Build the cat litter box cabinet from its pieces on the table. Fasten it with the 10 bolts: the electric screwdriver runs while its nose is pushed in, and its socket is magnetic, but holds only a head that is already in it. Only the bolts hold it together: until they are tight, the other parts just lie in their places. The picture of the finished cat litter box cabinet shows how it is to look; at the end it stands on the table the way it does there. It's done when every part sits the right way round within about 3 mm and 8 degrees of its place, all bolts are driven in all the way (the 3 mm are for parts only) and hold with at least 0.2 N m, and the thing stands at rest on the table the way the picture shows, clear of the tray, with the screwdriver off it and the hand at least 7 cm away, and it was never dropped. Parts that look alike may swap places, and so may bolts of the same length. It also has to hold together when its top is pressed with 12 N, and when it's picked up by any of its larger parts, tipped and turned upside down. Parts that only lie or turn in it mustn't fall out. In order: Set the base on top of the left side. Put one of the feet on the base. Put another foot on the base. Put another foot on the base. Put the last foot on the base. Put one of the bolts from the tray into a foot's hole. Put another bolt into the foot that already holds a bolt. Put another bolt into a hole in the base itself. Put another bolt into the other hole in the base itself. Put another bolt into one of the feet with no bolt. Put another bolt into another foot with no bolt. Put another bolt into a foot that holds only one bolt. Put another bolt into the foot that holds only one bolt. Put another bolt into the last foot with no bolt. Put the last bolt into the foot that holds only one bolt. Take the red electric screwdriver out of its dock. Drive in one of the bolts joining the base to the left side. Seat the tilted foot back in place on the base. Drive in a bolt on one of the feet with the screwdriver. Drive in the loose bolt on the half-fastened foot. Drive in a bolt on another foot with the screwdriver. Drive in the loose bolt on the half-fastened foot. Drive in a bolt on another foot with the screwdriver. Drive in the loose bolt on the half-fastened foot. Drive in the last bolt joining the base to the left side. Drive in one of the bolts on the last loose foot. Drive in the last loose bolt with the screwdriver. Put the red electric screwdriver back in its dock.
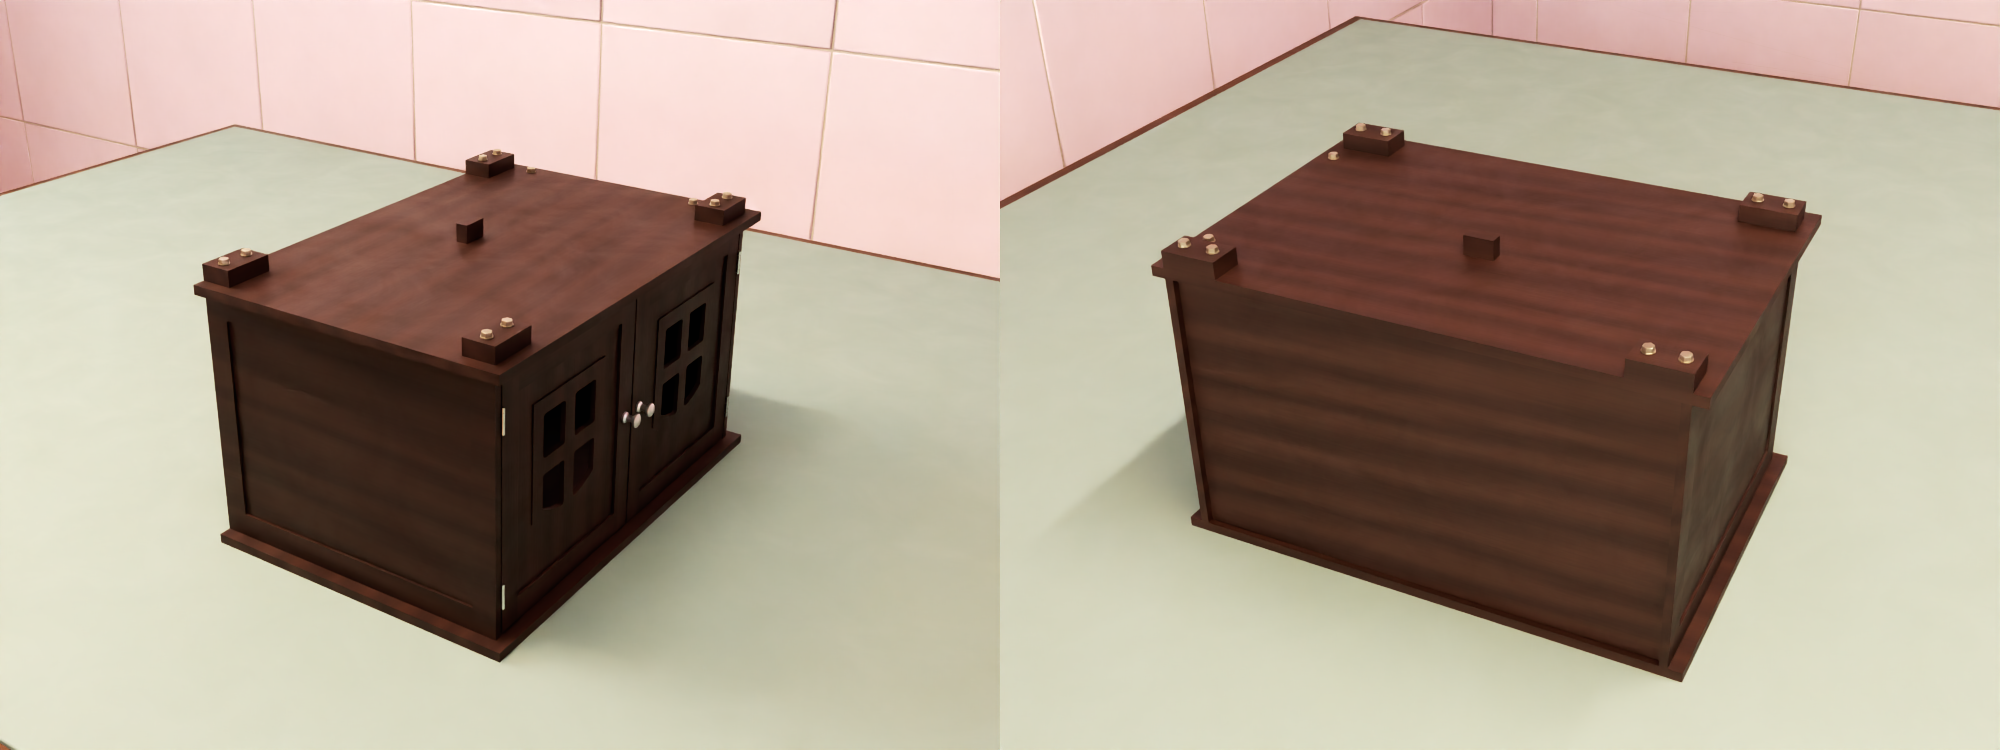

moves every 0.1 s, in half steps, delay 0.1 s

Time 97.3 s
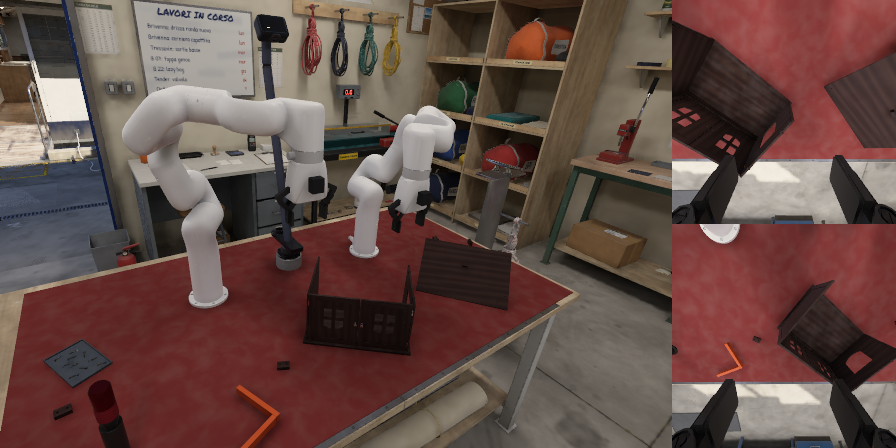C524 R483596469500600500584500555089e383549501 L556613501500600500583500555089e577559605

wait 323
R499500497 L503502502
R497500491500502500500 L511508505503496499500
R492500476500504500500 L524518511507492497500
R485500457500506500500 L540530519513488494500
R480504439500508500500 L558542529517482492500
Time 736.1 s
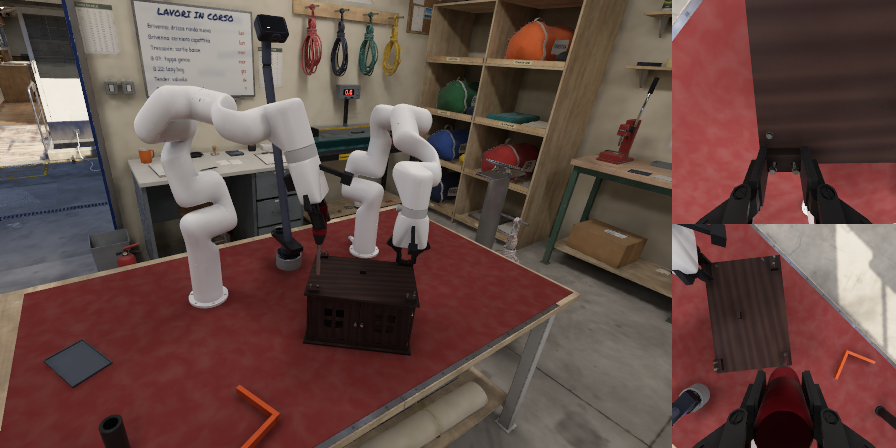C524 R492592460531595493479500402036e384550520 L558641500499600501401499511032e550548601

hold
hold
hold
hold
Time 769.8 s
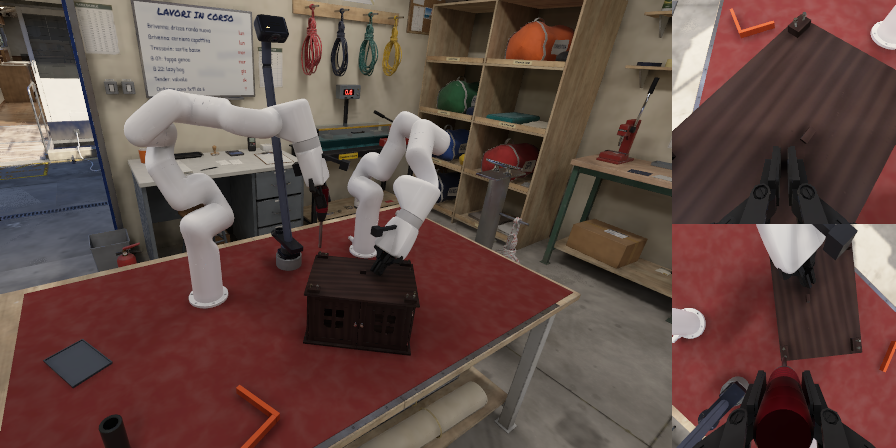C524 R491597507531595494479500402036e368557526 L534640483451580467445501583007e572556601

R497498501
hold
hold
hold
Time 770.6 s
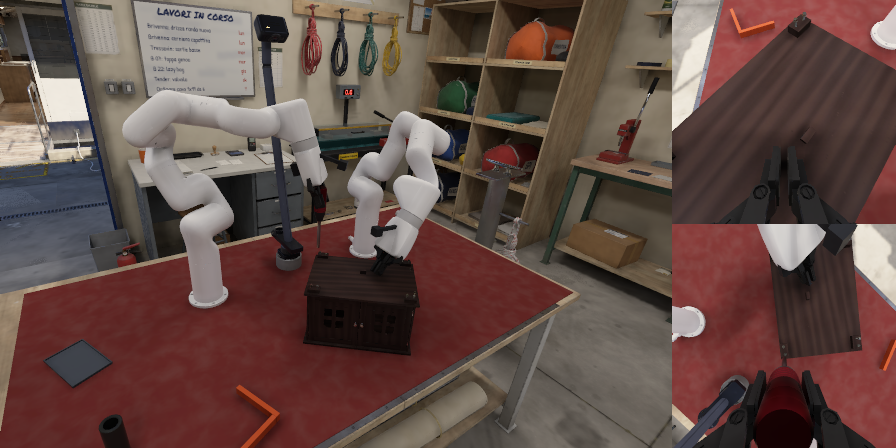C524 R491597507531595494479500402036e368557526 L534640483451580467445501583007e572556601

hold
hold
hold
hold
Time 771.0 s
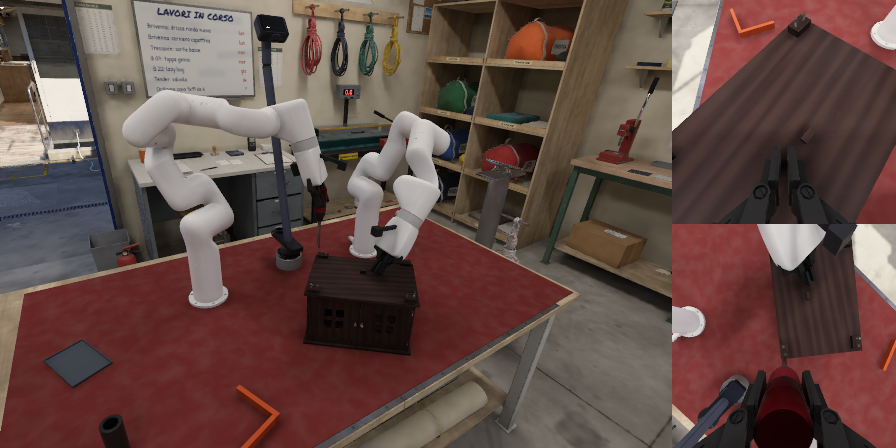C524 R491597507531595494479500402036e368557526 L534640483451580467445501583007e572556601

hold
hold
hold
hold
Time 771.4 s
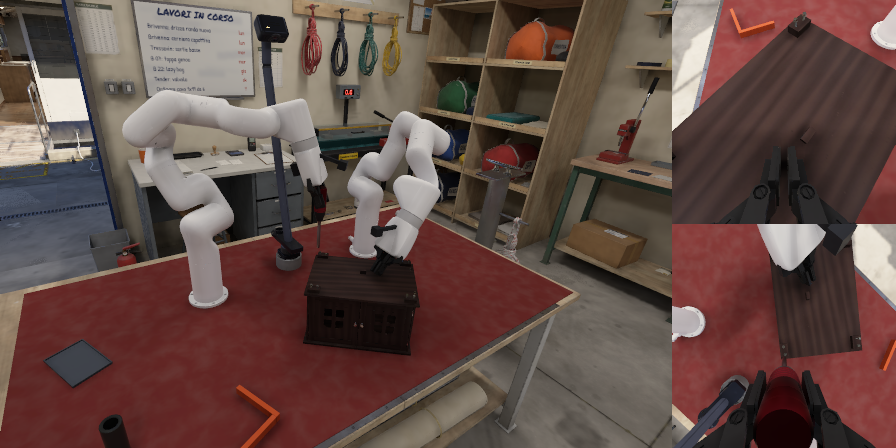C524 R491597507531595494479500402036e368557526 L534640483451580467445501583007e572556601

hold
hold
hold
hold
hold
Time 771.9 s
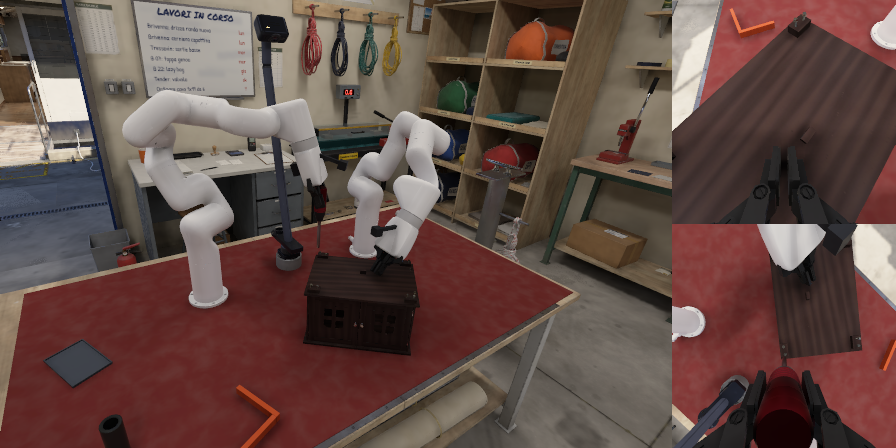C524 R491597507531595494479500402036e368557526 L534640483451580467445501583007e572556601

hold
hold
hold
hold
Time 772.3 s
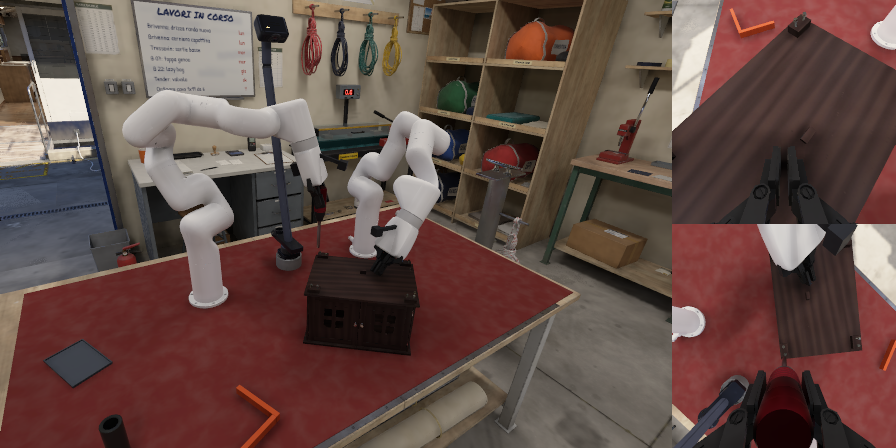C524 R491597507531595494479500402036e368557526 L534640483451580467445501583007e572556601

hold
hold
hold
hold
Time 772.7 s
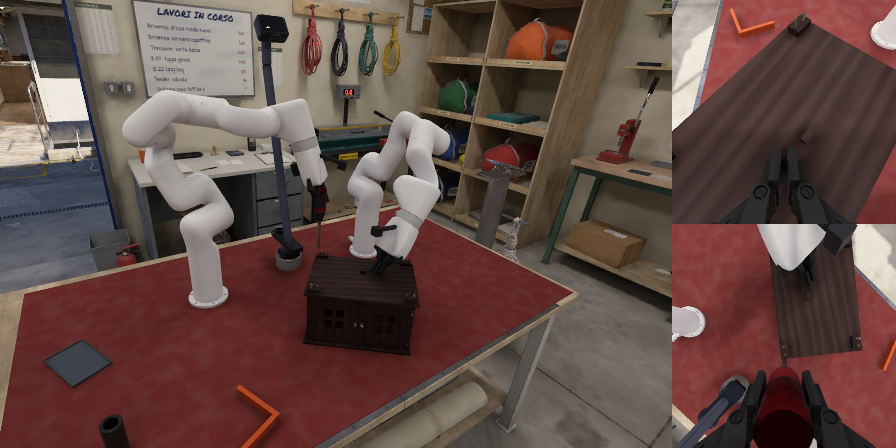C524 R491597507531595494479500402036e368557526 L534640483451580467445501583007e572556601

hold
hold
R501502498
R505508496
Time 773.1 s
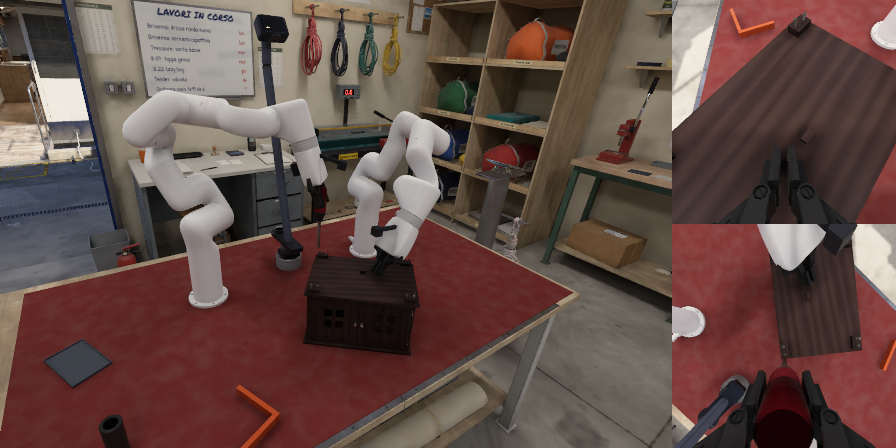C524 R491597507531595494479500402036e368557526 L534640483451580467445501583007e572556601

R509512494
R509512494
R505508496
R500506500
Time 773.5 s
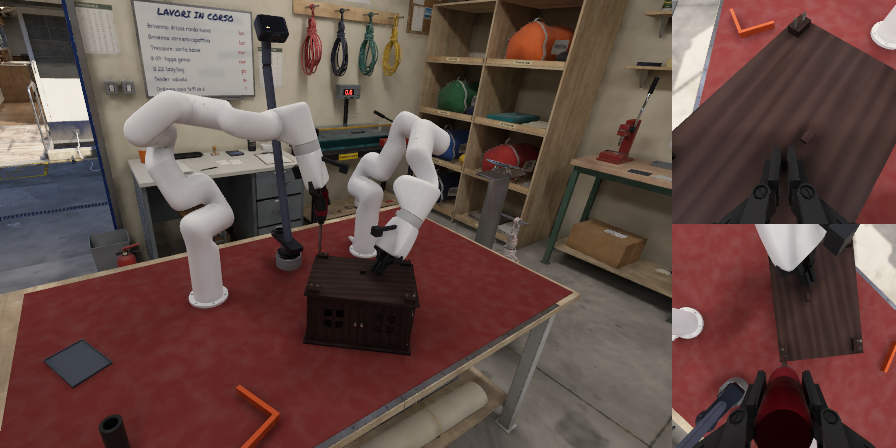C524 R492600506531595494479500402036e369556525 L534640483451580467445501583007e572556601

R501502503
R501502503
R501502503
R501502503
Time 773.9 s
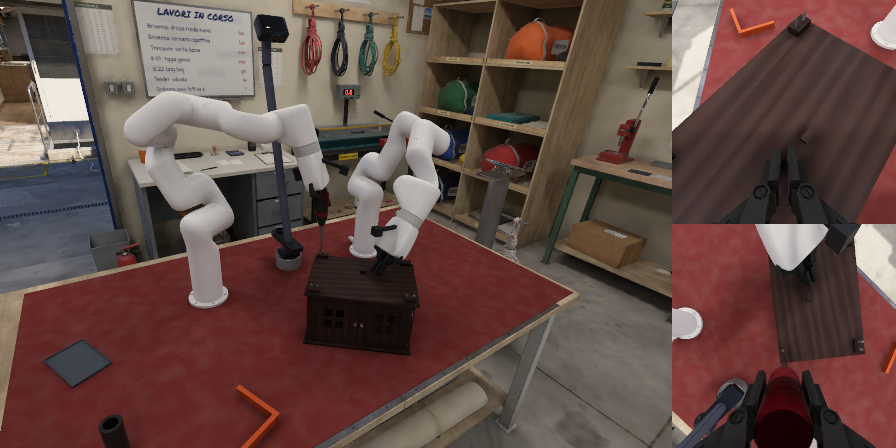C524 R492601506531595493479500402036e369556525 L534640483451580467445501583007e572556601

hold
hold
hold
hold
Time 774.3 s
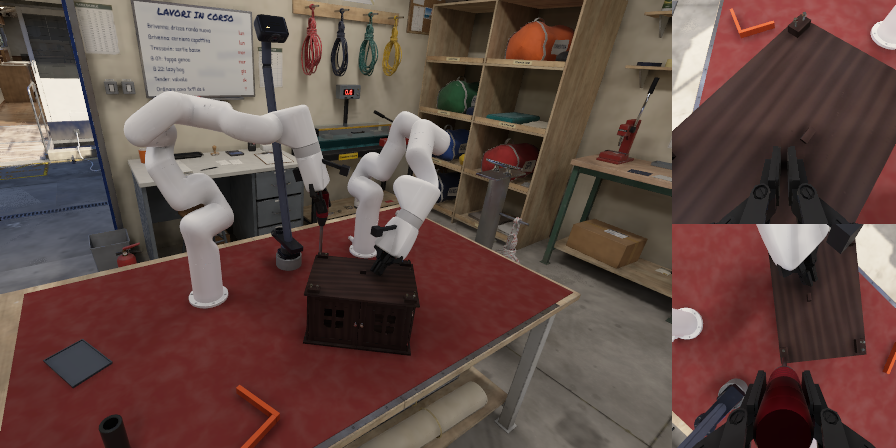C524 R493601506531595494479500402036e369556525 L534640483451580467445501583007e572556601

hold
hold
hold
hold
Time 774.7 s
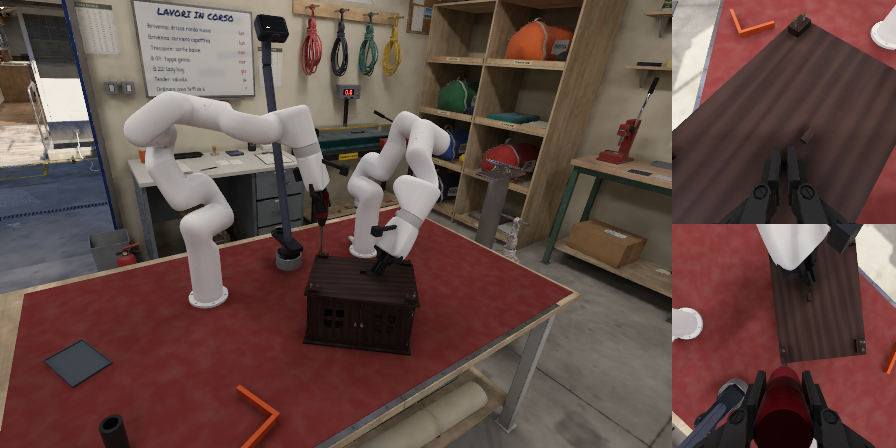C524 R492601506531595494479500402036e369556525 L534640483451580467445501583007e572556601

hold
hold
hold
hold
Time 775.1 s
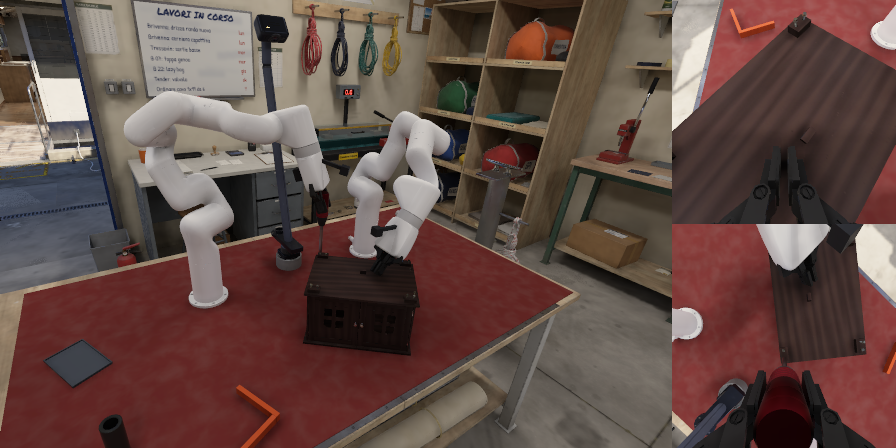C524 R492601506531595494479500402036e369556525 L534640483451580467445501583007e572556601

hold
hold
hold
hold
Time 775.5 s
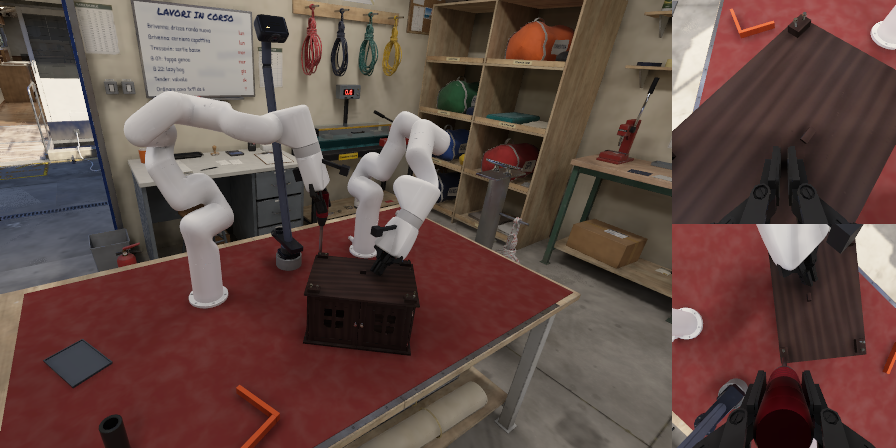C524 R492601506531595494479500402036e369556525 L534640483451580467445501583007e572556601

hold
hold
hold
hold
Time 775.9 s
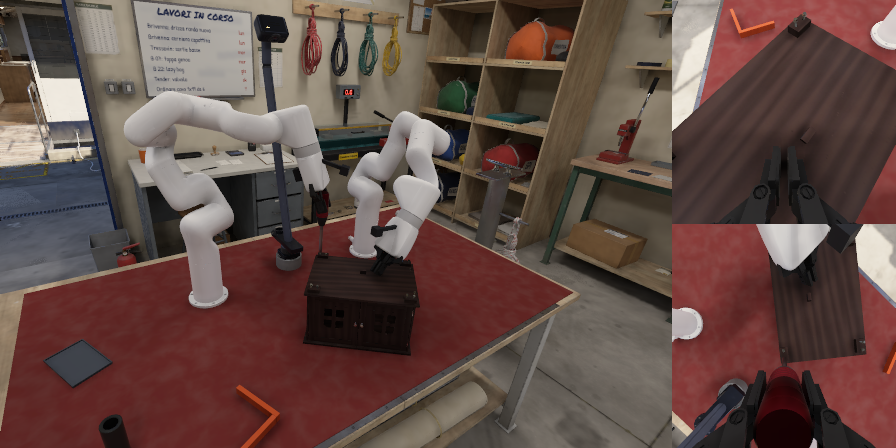C524 R492601506531595494479500402036e369556525 L534640483451580467445501583007e572556601

hold
R500500500
R499506502
R499514502
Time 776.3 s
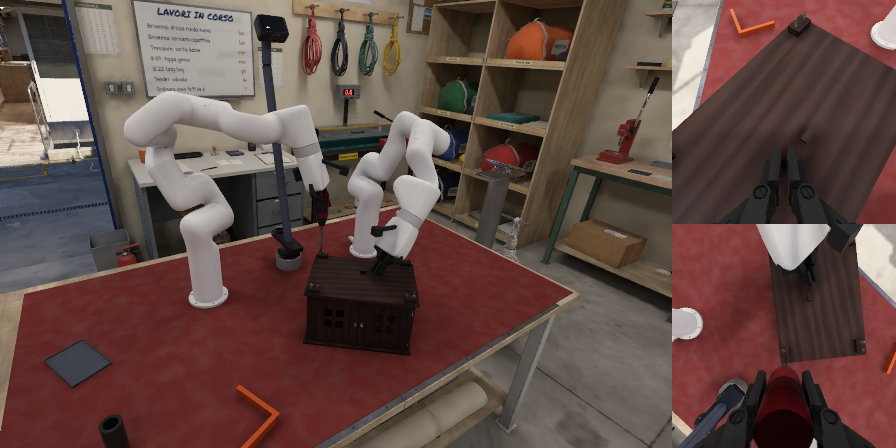C524 R493601506531595494479501402036e369556525 L534640483451580467445501583007e572556601

R497522501
R497522501
hold
hold
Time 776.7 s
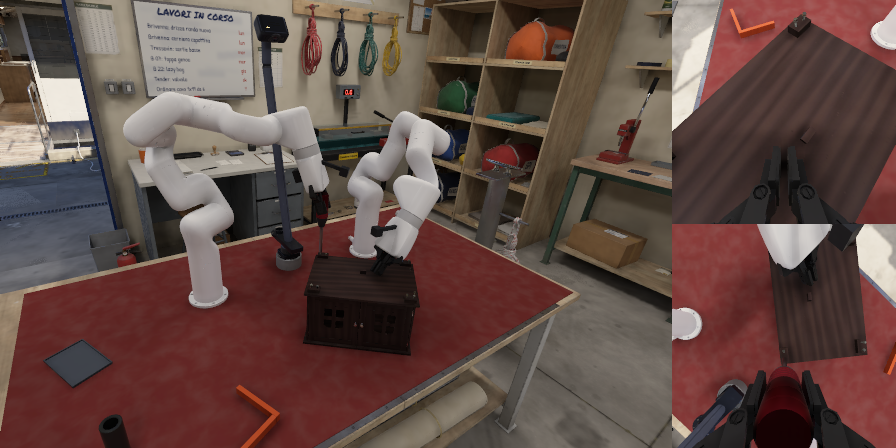C524 R492602506532595493479500402036e368557526 L534640483451580467445501583007e572556601

hold
R498516499
R498514499
hold
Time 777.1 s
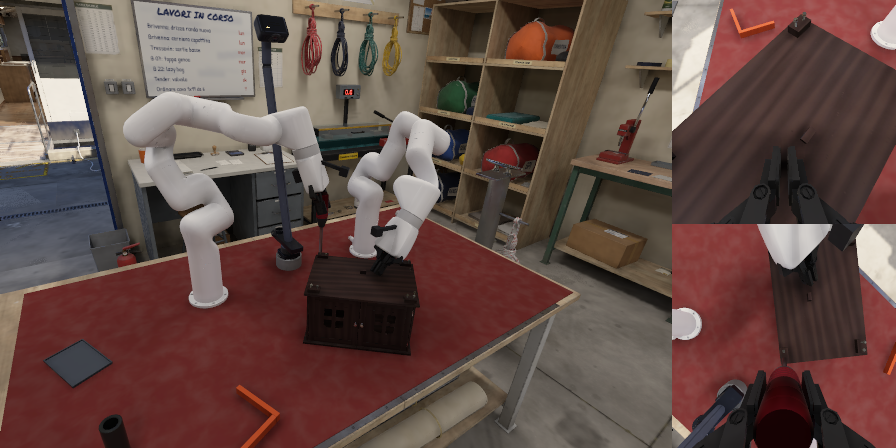C524 R492602506532595493479500402036e368557526 L534640483451580467445501583007e572556601

hold
hold
hold
hold
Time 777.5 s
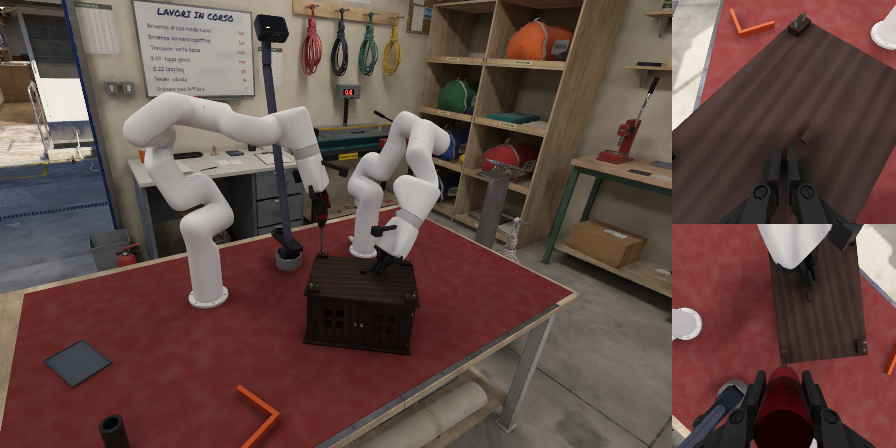C524 R492602506532595493479500402036e368557526 L534640483451580467445501583007e572556601

hold
hold
hold
hold
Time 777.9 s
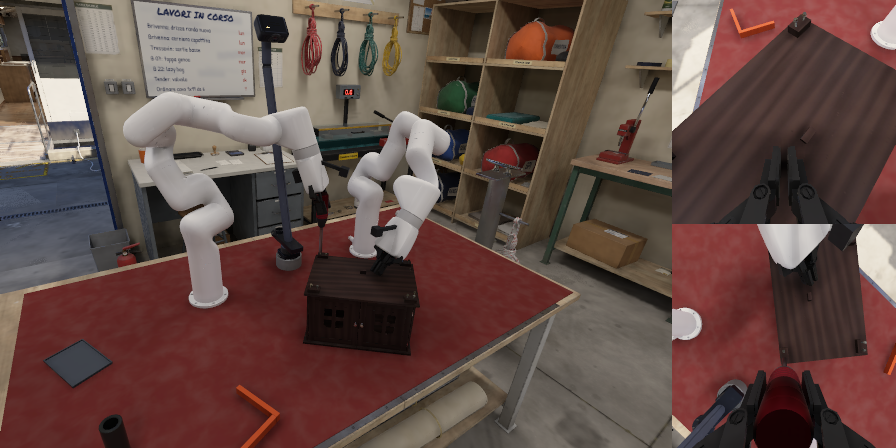C524 R492602506532595493479500402036e368557526 L534640483451580467445501583007e572556601

hold
hold
hold
hold
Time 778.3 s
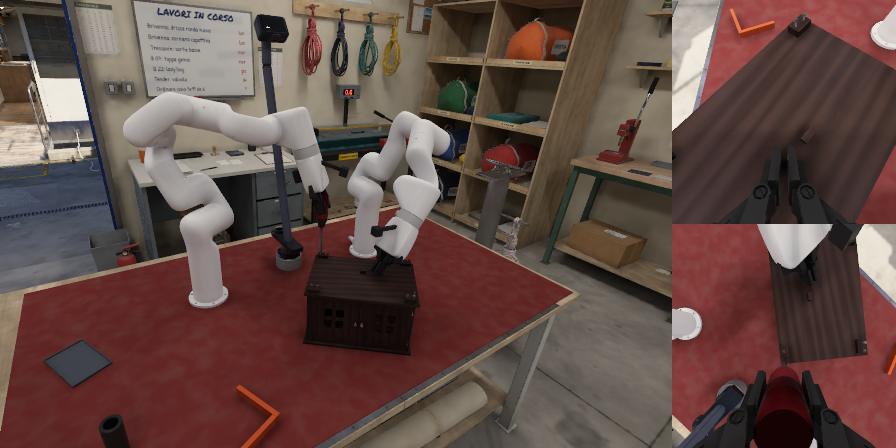C524 R492602506532595493479500402036e368557526 L534640483451580467445501583007e572556601

hold
R498514499
hold
R497514501501500503500
